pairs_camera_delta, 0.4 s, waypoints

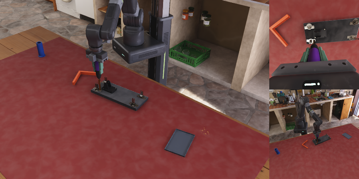R -196 -103 1542, 1 81 59, 83 32 -45, 30. Base. Camera 971, 0 -81 -59

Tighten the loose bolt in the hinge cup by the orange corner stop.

position x=+0 y=+5 z=+3 rotation rx=+0.1 ry=+0.0 rz=+0.0 grip=-30 | base forward=+0 left=+0 turn_left=+0.0
